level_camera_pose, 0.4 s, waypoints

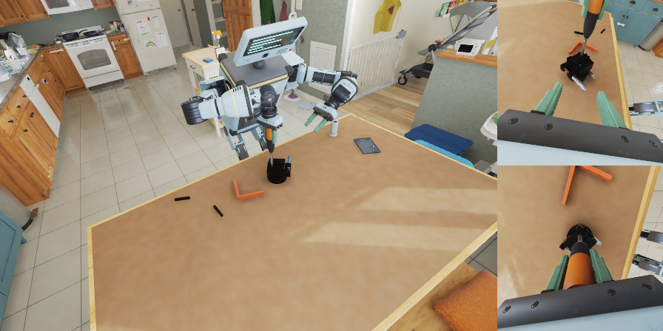R 35 607 926, 0 100 0, -70 0 72, 36. L 246 635 1047, -72 57 -40, -49 0 87, 60. Base. Camera 1617, -7 63 77, 99 11 0
R509652482500600500430500572036 L562659512428557460451500587060 B500500500

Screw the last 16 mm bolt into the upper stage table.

R509652482500600500430500572026 L562659512428557461452500588060 B500499500
